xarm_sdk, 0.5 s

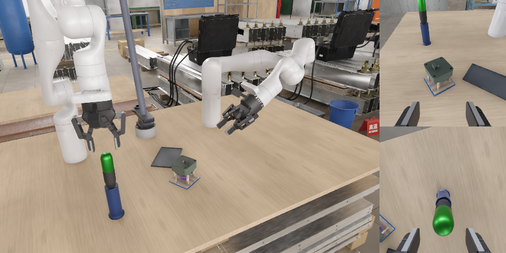R 478 -253 248, 3 -1 -100, -27 -96 0, 56. L 423 178 170, -6 -84 -55, -100 7 0, 57. Camera 1184 -330 605, -82 39 -43, 45 89 -3
right.set_servo_cartesian([478.5, -252.8, 247.8, 179.8, -2.0, -15.5])
right.set_gripper_position(561)
left.set_servo_cartesian([423.1, 177.7, 170.5, -179.6, -57.0, -94.2])
left.set_gripper_position(564)

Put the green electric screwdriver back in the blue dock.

right.set_servo_cartesian([478.5, -225.2, 287.6, 179.7, -1.8, -15.4])
